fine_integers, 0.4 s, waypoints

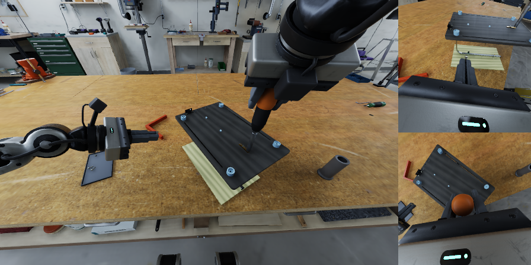R 356 -141 315, 49 -10 -87, -19 -98 0, 34. L 417 124 173, 44 -80 -39, -89 -43 -13, 2. Base. Head -2 42. Camera 123 -3 449, 74 -3 -67, -3 -100 0
35621,-14078,31538,29716,-2876,7876,3406,41721,12421,17330,18754,-12943,13433,171,0,0,0,-341,7342

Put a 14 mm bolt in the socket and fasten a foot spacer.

35621,-14077,31180,29736,-2879,7866,2456,41920,1980,20101,17089,-10096,14680,0,1,-1,0,-354,7340
